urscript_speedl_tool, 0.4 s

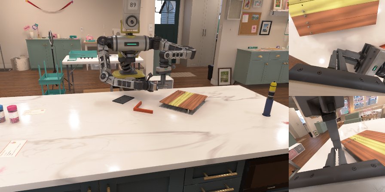R 136 457 1504, 81 16 57, 58 0 -82, 10. L 148 435 1505, -1 100 0, -82 0 -58, 5. Base. Camera 559, 1 34 94, 100 -2 0

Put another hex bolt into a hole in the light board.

speedl(in_tool([-0.004, -0.004, -0.035, 0.00, -0.05, -0.01]), a=5) # right
rq_move(233) # right
speedl(in_tool([0.004, -0.005, -0.018, 0.01, -0.01, -0.02]), a=5) # left
rq_move(255) # left
set_base([0.000, 0.000, 0.000])
